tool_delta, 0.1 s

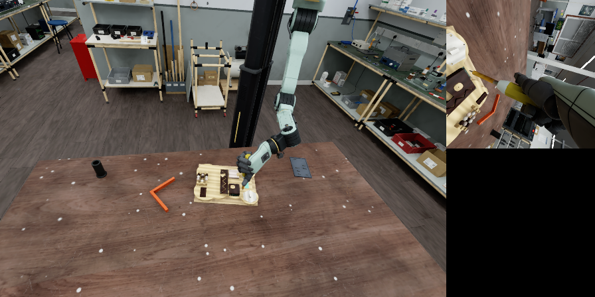R 96 624 580, -86 42 28, -28 8 -96, 0, tips 80 114 95, 28 41 85, 7 39 69, -16 37 60. Base. Camera 1592, 6 68 73, 100 -9 0

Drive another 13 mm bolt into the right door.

R507513511498496499500t499500501i500500497m500504499r500505499 B500500500
